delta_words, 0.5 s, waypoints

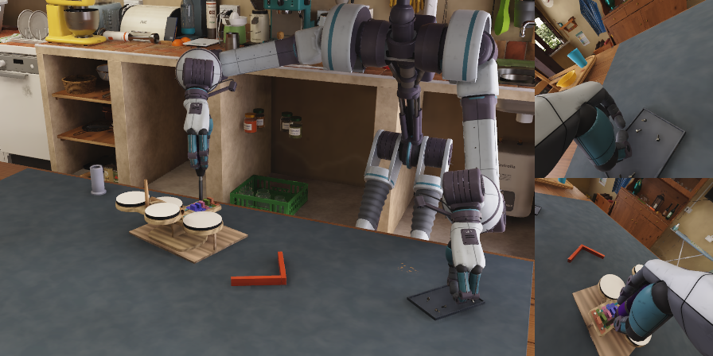R -179 592 1636, 3 100 -1, -11 -1 -99, 24, tips 22 36 153, 33 78 154, 9 83 154. L 427 758 1198, -3 100 -3, -4 3 100, 0, tips 24 -45 133, 27 -72 135, 8 -54 93. Base. Camera 1547, 0 37 93, 100 0 0

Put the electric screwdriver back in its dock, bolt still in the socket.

R right 2 down 1 away 2 tipaway 0 close 15t499525491i499493498m500484494 L right 0 tipright 1t500500500i500501500m500499500 B500501500
